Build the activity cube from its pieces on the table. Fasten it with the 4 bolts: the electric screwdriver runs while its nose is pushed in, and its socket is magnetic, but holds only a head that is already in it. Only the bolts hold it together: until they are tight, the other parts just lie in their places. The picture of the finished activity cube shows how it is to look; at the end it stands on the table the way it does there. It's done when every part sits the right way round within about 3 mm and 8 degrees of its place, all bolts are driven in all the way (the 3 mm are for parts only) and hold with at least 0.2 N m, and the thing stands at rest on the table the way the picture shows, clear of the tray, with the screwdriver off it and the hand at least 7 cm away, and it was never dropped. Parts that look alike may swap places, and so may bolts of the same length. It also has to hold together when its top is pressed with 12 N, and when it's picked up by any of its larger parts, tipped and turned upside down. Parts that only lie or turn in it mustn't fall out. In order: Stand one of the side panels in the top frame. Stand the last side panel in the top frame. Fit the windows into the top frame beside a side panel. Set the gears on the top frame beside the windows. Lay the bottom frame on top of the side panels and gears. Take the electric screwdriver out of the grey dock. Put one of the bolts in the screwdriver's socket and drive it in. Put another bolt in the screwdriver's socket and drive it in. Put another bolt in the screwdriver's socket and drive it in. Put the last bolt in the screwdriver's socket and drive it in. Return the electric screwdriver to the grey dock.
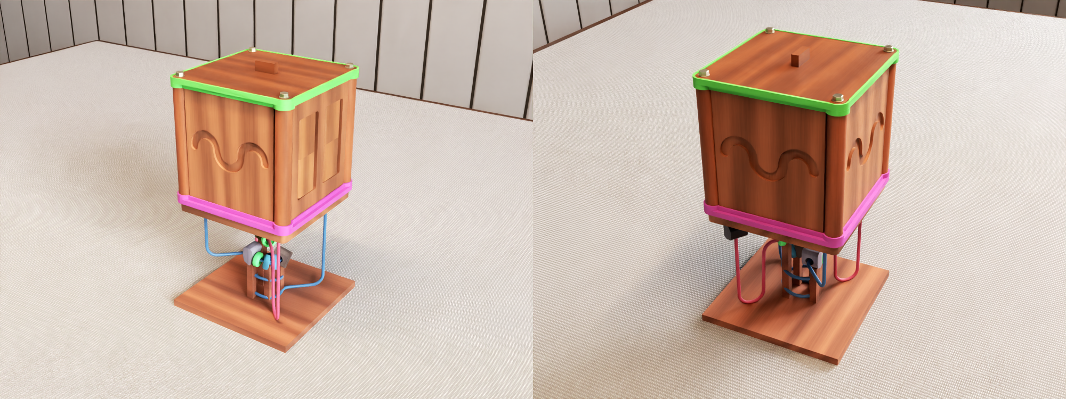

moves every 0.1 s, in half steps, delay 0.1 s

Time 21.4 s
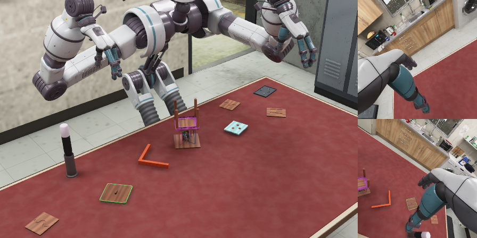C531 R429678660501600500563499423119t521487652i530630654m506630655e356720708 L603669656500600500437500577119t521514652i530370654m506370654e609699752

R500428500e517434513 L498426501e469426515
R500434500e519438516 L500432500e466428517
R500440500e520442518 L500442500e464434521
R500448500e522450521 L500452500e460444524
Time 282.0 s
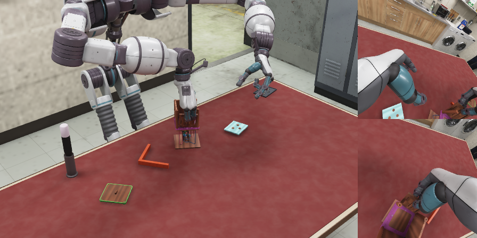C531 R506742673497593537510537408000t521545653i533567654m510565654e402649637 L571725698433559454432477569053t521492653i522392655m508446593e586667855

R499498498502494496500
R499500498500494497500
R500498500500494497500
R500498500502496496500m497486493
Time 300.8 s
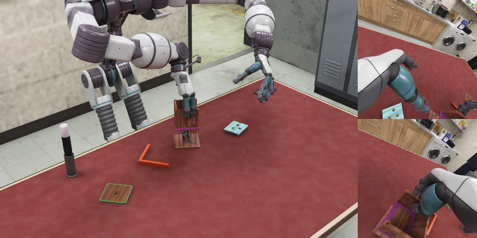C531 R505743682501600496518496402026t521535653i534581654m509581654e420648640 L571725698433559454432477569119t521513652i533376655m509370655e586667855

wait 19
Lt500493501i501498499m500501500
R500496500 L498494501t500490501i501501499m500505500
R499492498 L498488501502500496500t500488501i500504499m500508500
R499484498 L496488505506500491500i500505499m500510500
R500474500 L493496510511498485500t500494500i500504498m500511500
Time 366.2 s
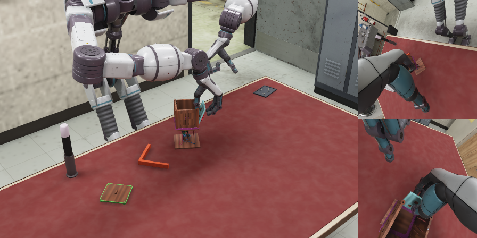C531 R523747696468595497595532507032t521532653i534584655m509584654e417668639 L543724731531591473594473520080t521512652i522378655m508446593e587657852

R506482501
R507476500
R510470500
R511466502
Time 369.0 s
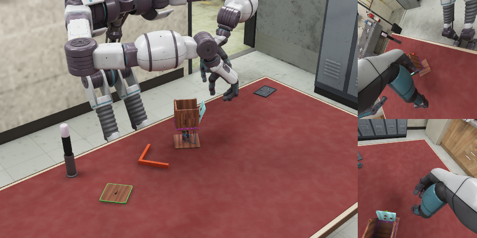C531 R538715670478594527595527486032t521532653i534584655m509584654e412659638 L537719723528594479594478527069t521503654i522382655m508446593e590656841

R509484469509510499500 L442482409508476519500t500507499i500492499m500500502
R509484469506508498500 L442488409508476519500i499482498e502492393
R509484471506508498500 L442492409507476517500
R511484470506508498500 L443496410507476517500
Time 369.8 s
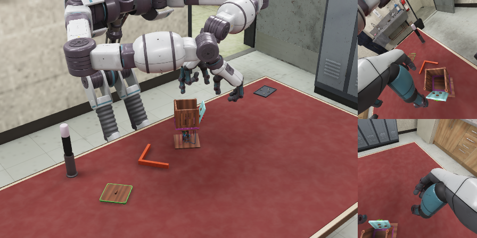C531 R542708656485590540593526475032t521532653i534584655m509584654e412659638 L510715684506600501581495558068t522503654i522382655m508446593e587654790

R511486470508510497500 L441516412504478516500
R511486470506510498500 L443518413506478515500
R509486471506508498500 L445524414506478515500e469520419
R508484470506508498500 L447526413504478516500
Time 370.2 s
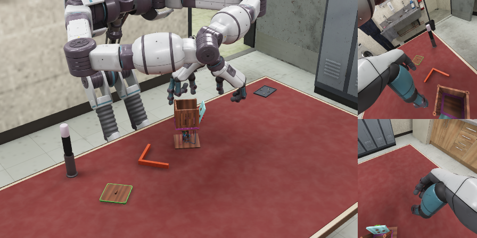C531 R544705651488588545592527472032t521532653i534584655m509584654e412660638 L498718668495600507572499569069t522503654i522382655m508446593e582656776

R507486468506508498500 L448528414506478515500e463522428
R509484469506510498500 L446530415506476515500
R511484470508510497500 L445532416506476515500e457526430
R509490471509508499500 L446540418506478515500
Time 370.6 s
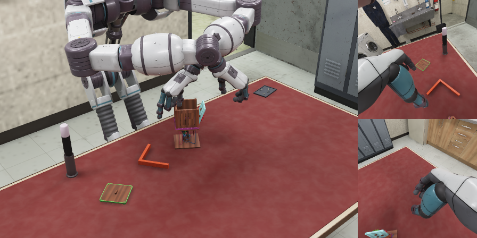C531 R546701644492586550591527467032t521532653i534584655m509584654e413659638 L486723650482598511560502580069t522503654i522382655m508446593e573661759

R508486467506508498500 L448540417504478516500e451532435
R511484467506510498500 L448544417503478515500
R509486469506510498500 L447546420505478514500
R508492470507510500500 L447554423506478515500e442544440
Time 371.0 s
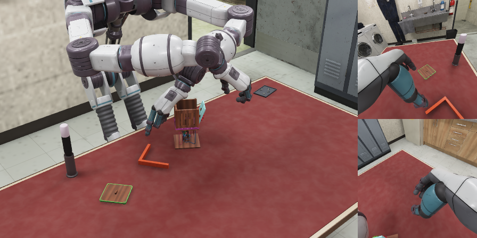C531 R548698638497583555589528463032t521532653i534584655m509584654e415659638 L473730633469594513546503589069t522503654i522382655m508446593e562667745

R509486469508510497500 L450554423505478514500
R511486470508510497500 L452560426505478514500
R509486469506510498500 L453564428505478514500e435548453
R509488471506510498500 L455568431505480514500
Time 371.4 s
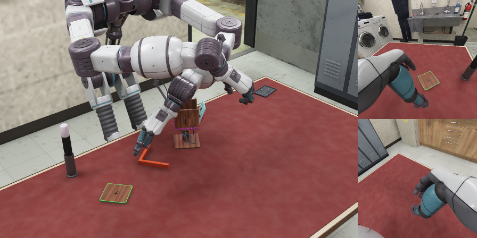C531 R550695632502580560586529458032t521532653i534584655m509584654e417660639 L461741617457589514532501595069t522503654i522382655m508446593e549677733

R509488471508508497500 L459572436504480512500
R507492475506506498500 L468572449503484508500e438566476
R506492481504506499500e507492503 L480562465501492504500
R505494489 L492546481498496501500
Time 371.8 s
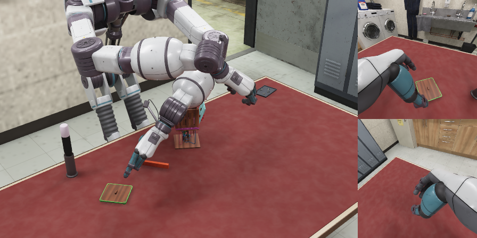C531 R552693626507577564584530455032t521532653i534584655m509584654e419660639 L452755604447584512520499598069t522503654i522382655m508446593e533690725

R504492495 L500530493
L500518500
hold
hold
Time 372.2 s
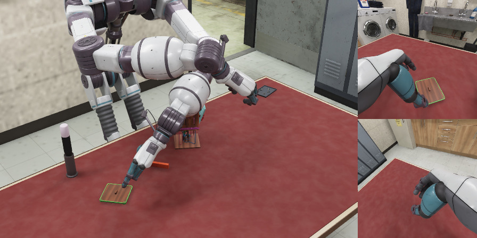C531 R553692624508576564583530454032t521532653i534584655m509584654e420659640 L450762601446584511518499598069t522503654i522382655m508446593e528695724

hold
hold
hold
hold
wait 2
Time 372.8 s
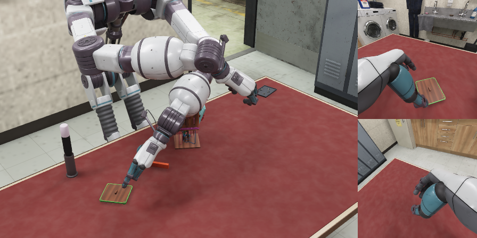C531 R553692624508576564583530454032t521532653i534584655m509584654e420659640 L450762601447584510518499598069t522503654i522382655m508446593e528695724

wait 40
Le504486495
Le506464488
Le504450485
Le501448484
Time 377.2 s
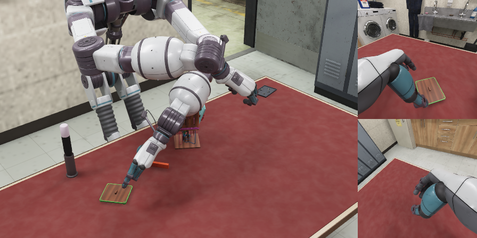C531 R553692624508576564583530454032t521532653i534584655m509584654e420659640 L450762601446584510518499598069t522503654i522382655m508446593e529692723

Le497452485
Le495456486
Le494456485
Le492462486
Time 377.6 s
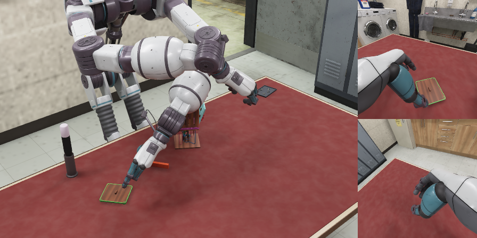C531 R553692624508576564583530454032t521532653i534584655m509584654e420659640 L450762601446584510518499598069t522503654i522382655m508446593e529681720

hold
hold
R500500500
hold
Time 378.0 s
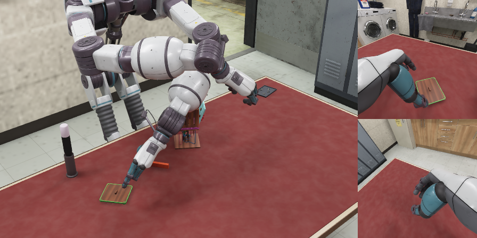C531 R553692624508576564583530454032t521532653i534584655m509584654e420659640 L450762601446584511518499598069t522503654i522382655m508446593e528677718

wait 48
L496502501
L490504503
L481508504e496516501
L472514503e491528501
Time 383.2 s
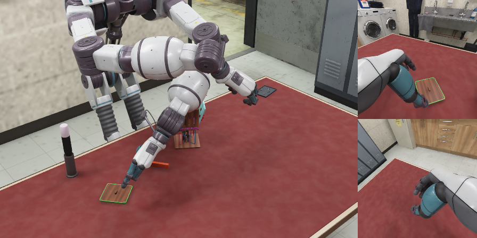C531 R553692624508576564583530454032t521532653i534584655m509584654e420659640 L449763601446584511518499598069t522503654i522382655m508446593e527677718

L465526506e486536501
L462532505e483538500
L464540504
L468544503e480550502
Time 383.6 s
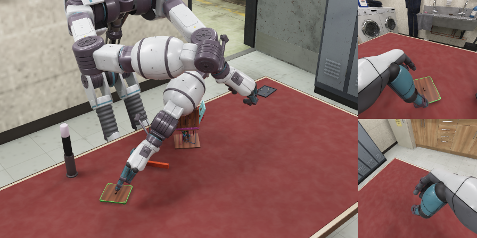C531 R553692624508576564583530454032t521532653i534584655m509584654e420659640 L443767602446584511518499598069t522503654i522382655m508446593e525684718

L475546503
L479550505e477560509
L487542502e479558512
L492536503
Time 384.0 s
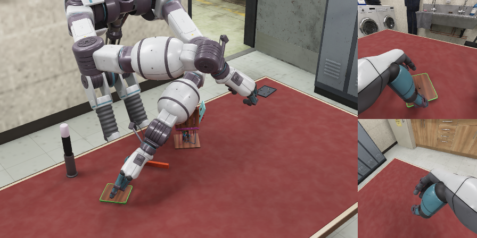C531 R553692624508576564583530454032t521532653i534584655m509584654e420659640 L437777603446584511518499598069t522503654i522382655m508446593e520694719

L497524500e489536508
L499514498
hold
hold
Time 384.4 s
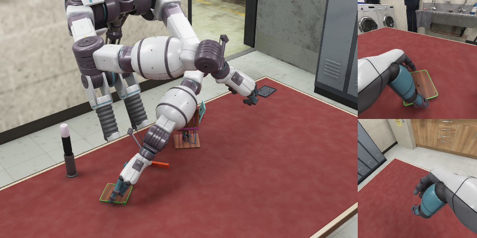C531 R553692624508576564583530454032t521532653i534584655m509584654e420659640 L436783603446584511518499598069t522503654i522382655m508446593e517703721

hold
hold
hold
L500502500
hold
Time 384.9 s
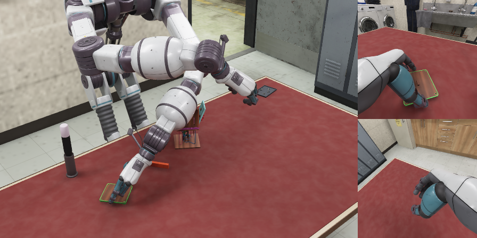C531 R553692624508576564583530454032t521532653i534584655m509584654e420659640 L436783603447584510518499598069t522503654i522382655m508446593e517703721

L498504501
hold
L500504500
L502504499
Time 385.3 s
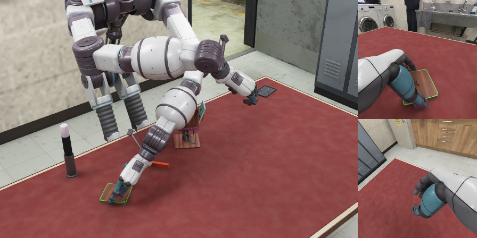C531 R553692624508576564583530454032t521532653i534584655m509584654e420659640 L436783603446584510518499598069t522503654i522382655m508446593e517703721

L500504500t500499500i500503500
Lt500495500i500506500
Lt500492500i500509500
Lt499500500i500502500
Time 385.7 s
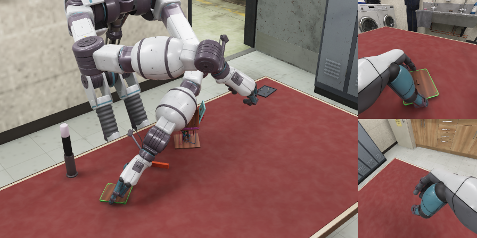C531 R553692624508576564583530454032t521532653i534584655m509584654e420659640 L436784603446584510518499598064t522500653i522386654m508446593e516704721

L500504500t500497501i500505501m500500498
Lt500493501i500508501m500500496
Lt500492500i500508500
Lt499493500i500507500m500500496
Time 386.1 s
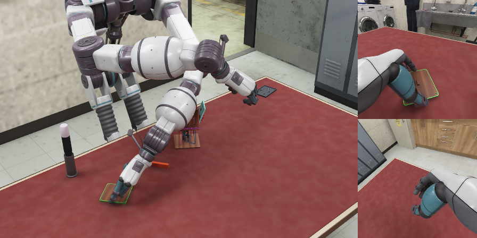C531 R553692624508576564583530454032t521532653i534584655m509584654e420659640 L436784603446584510518500598061t523498654i522388655m508446590e516704721

L501504502t499495500i500506500
Lt499493500i500507500m500500497
Lt499492500i500508500
L500504500t499491500i500509500m500500497
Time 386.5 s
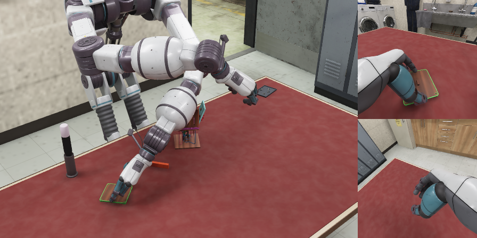C531 R553692624508576564583530454032t521532653i534584655m509584654e420659640 L436783603446584510518500598051t523491654i523394655m508446587e517704721

hold
Lt499492500i500510500m500500498
Lt499491500i500511500m500500498
Lt499490500i500512500
Lt499489500i500513500m500499498
Lt499488499i500514499m500499498
Lt499487499i500515499m500499498
L500504500t500485499i501516499m500500498
Lm500500498
hold
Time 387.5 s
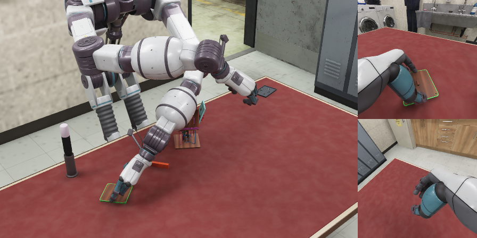C531 R553692624508576564583530454032t521532653i534584655m509584654e420659640 L436783603446584510518500598051t523491654i522395655m508445580e517704721

hold
Lm500500499
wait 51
Rt501505498i498497501m500497498
Rt504517486i496491501m498482486
Rt507524466i493483501m498474466
Rt507518456i495478498m499477452
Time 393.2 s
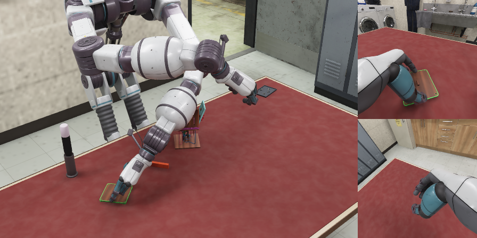C531 R553692624508576564583530454022t522538650i532582656m508578650e420659640 L436783603446584510518500598051t523491654i522395655m508445579e517704721

Rt505507462i496484498m501488460
Rt502499481m501496474
Rt501499492i500496499
Ri500499500m501500494
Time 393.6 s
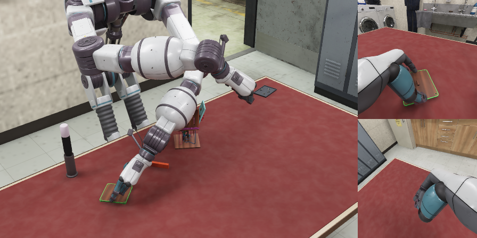C531 R553692624508576564583530454000t530556604i526562654m508555599e420659640 L436783603446584510518500598051t523491654i522395655m508445579e517704721

Rt500500497i500498499
hold
Rm500500499 Le501480492
Rt500502498i500501500 Le501466484
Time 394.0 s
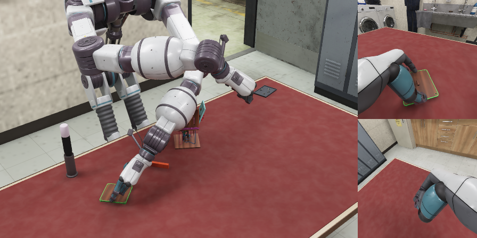C531 R553692624508576564583530454000t530553602i526560654m509555594e420659640 L436783603446584510518500598051t523491654i522395655m508445579e517704721

Rt500502498 Le498462484
Le497464485
Le494466485
hold
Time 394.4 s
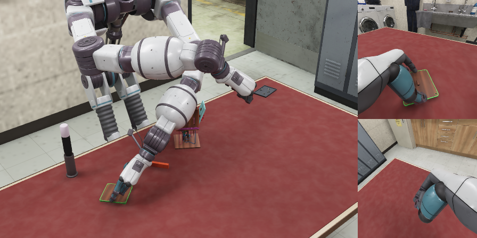C531 R553692624508576564583530454000t529553601i526559653m509555593e420659639 L436783603446584510518500598051t523491654i522395655m508445579e517696718

Lt499485499
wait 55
L501502502
L500500500
L500498500
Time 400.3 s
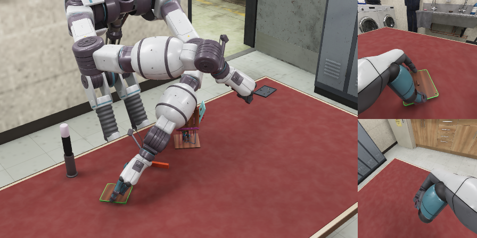C531 R553692624508576564583530454000t529553601i526559653m509555593e420659639 L436783603446584510518500598051t523491654i522395655m508445579e517694717

L500496500e501506504
R500498503 L500492500
R501496504 L498490501e505504504
R499498508500498503500 L498484501
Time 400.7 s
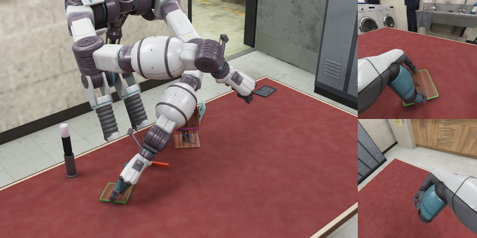C531 R553692624508576564583530454000t529553601i526559653m509555593e420659640 L436782603447584510518499598051t522491654i522395655m508445579e517694718

R499502513500498507500 L501478502e511498505
R500504517501498509500 L502460503e520492508
R500510520503496510500 L505446514501500502500e535490514
R499516523504496512500 L512432533505502504500e559494527
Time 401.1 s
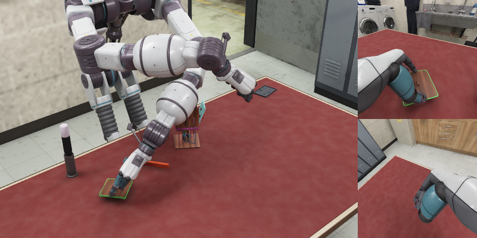C531 R553692627504576565583534455000t529553601i526559653m509555593e421658640 L436776604447584511518499598051t522491654i522395655m508445579e520693719

R500516527502496513500 L521422554509504509500e573506543
R500518527502496513500 L530424569511506512500e581510555
R501516529502496513500 L532430578513506511500
R498522528502496513500 L532442585514506512500
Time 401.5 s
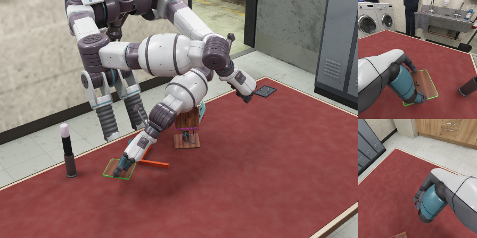C531 R552695633495575566580543458000t529553601i526559653m509555593e424657641 L441760616443580516520495598051t522491654i522395655m508445579e534692727

R497520527502496513500 L533444587514506512500
R497520527504496512500 L534448589514506512500
R498522528504496512500 L533446590514506512500e566484558
R498522528502496513500 L534452592515506511500
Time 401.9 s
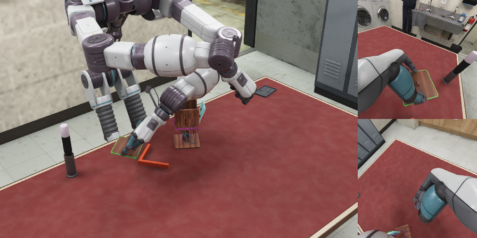C531 R551700639486572568577551461000t529553601i526559653m509555593e428657642 L447748634438574524524488596051t522491654i522395655m508445579e551689738

R497522530502496513500 L535452590515506511500
R497522530502496513500 L537454592514508512500e555494566
R497524530502494513500 L536456595514508512500
R498522528504494512500 L536458595514506512500
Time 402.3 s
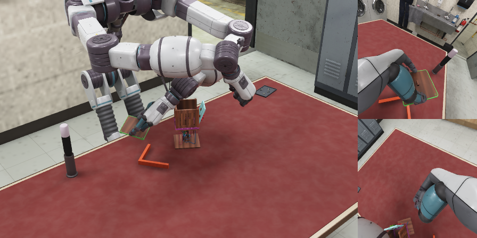C531 R550704645478569568573558464000t529553601i526559653m509555593e431658643 L455738654434567533528482594051t522491654i522395655m508445579e564686752

R498524528504496512500 L536458595515506511500e545494573
R498526528502498513500 L536458595515506511500
R497524530502496513500 L535456593514506512500e539492575
R497524527503496510500 L536458595514508512500
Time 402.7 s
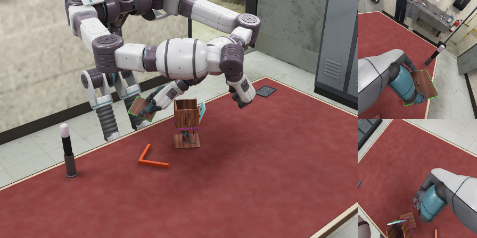C531 R550709651470566569568566468000t529553601i526559653m509555593e435660645 L463729674430559541532475591051t522491654i522395655m508445579e575684767

R497524527503496510500 L538458594514508512500
R495524528502496513500 L536462595514506512500e530496582
R497526530502496513500 L534462596514506512500
R497524530503496510500 L536464595514506512500
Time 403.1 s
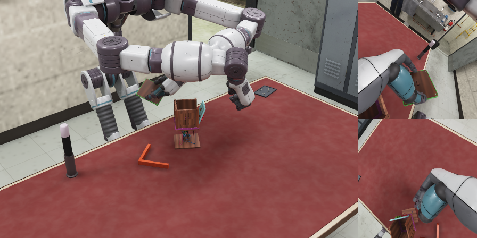C531 R548714657462561570563572471000t529553601i526559653m509555593e439661646 L470720694427550548537470588051t522491654i522395655m508445579e582683785

R497526530503496510500 L536466595515508514500e521492584
R495526528502496513500 L536464595515508514500
R495526528502496513500 L538464594515506511500
R495526528503496510500 L539466595515506511500
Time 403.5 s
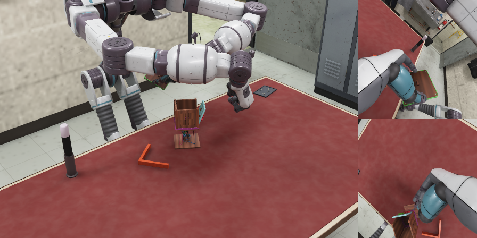C531 R547719663455556570558578474000t529553601i526559653m509555593e443663648 L478712714426539554543466583051t522491654i522395655m508445579e587680803

R495524528503496510500 L539464595514508512500e508488590
R495524528501496512500 L539464595514508512500
R494526529502496513500 L541464594515506514500
R494526529504496512500 L541464594515506514500e497482591
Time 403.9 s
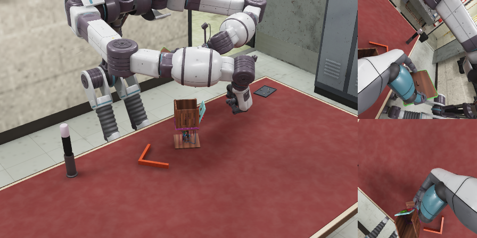C531 R546724669449551569552582477000t529553601i526559653m509555593e446666650 L487704734425528560548461578051t522491654i522395655m508445579e589678823

R495528528503496510500 L541464594515508514500
R494528526503496510500 L542462593515508514500
R491526526503496510500e517506513 L546462585514506512500
R493526527501496512500 L543472550501496502500
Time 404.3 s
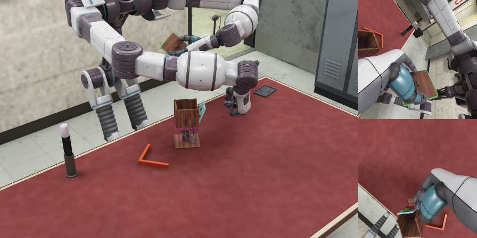C531 R544731676443545569545587481000t529553601i526559653m509555593e450670653 L497695756426514565555458572051t522491654i522395655m508445579e587673848

R494526526501496512500 L540482508486484491500
R491532526504498512500 L530498466478480484500
R490528524504498512500 L520510439477478482500
R492526523503496510500 L510520419477478482500
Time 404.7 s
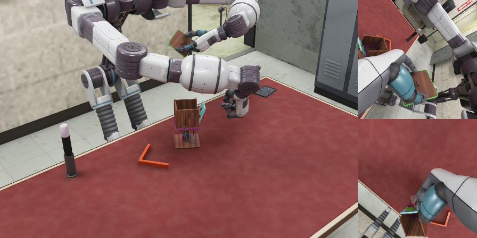C531 R543735681438539569538591483000t529553601i526559653m509555593e453672655 L503694753421528554543462582051t522491654i522395655m508445579e585669856

R490526524503496510500 L507528411477476482500e509500471
R490526524501496512500 L504532406477476482500
R489528525501496512500 L500534404476476480500
R489526525503496510500 L497538404477476482500
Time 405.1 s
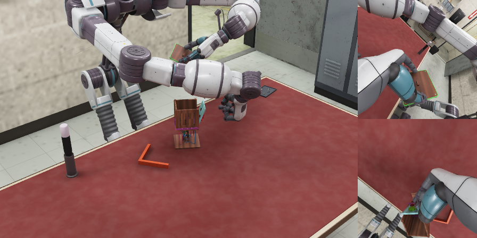C531 R541741686433533567531594485000t529553601i526559653m509555593e456676657 L504700733418545535524472593051t522491654i522395655m508445579e587670850

R488530524503496510500 L496542405477476482500
R486528522503496510500 L496546405478478484500e508508453
R485526521503498510500 L495548407478478484500
R482526520501498509500 L495554410478478484500
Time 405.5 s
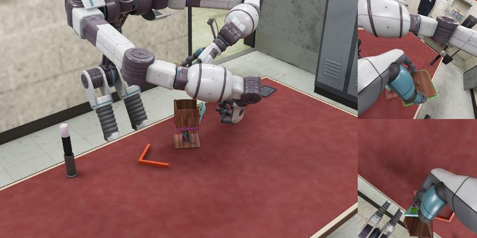C531 R538746691429526566524596488000t529553601i526559653m509555593e458680660 L503710712421559515507485599051t522491654i522395655m508445579e589673839

R480528517500498507500 L492558417479480485500
R479520512 L494556433483484487500
R482514506 L496552454489488491500
R487510502 L497540472494492495500e502506479
